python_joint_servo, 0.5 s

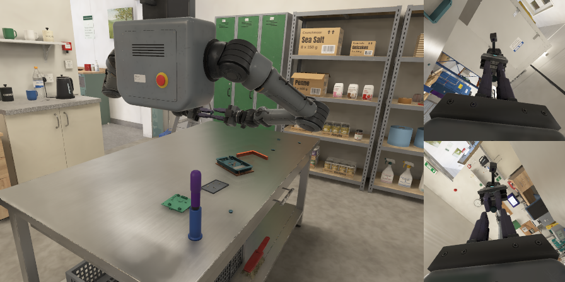R joints 49 40 -78 102 -10 29 -8, 440 64 288, 0 100 0, -50 0 -87, 28. L joints 42 57 -67 99 -19 49 -13, 455 103 279, 0 -100 0, 50 0 87, 16. Torso joints 469. Base. Camera -740 -631 561, 82 49 -29, 52 -85 3
right.servo_j([0.851, 0.705, -1.363, 1.782, -0.180, 0.499, -0.148])
right.gripper.move(0.028)
left.servo_j([0.730, 0.998, -1.167, 1.729, -0.334, 0.848, -0.228])
left.gripper.move(0.016)
torso.move(0.469)
base.move(0.000, 0.000, 0.000)

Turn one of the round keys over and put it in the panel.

right.servo_j([0.842, 0.779, -1.349, 1.802, -0.185, 0.556, -0.148])
left.gripper.move(0.013)
